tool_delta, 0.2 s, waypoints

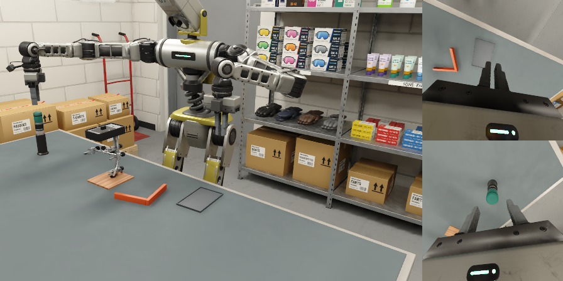R -731 354 1496, -2 100 0, -28 -1 96, 60. L 40 363 1137, 1 100 0, 88 -1 -48, 10. Base. Camera 595, 1 33 94, 100 -2 0

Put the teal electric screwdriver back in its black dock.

done
